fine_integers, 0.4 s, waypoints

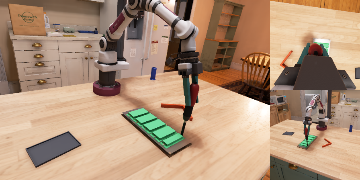R 559 54 178, 34 0 -94, 2 -100 0, 34. Camera 863 -447 431, -73 56 -39, 58 81 9
55921,5422,17848,30949,299,5354,3446

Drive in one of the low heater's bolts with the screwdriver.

55919,5421,17448,30950,299,5376,0
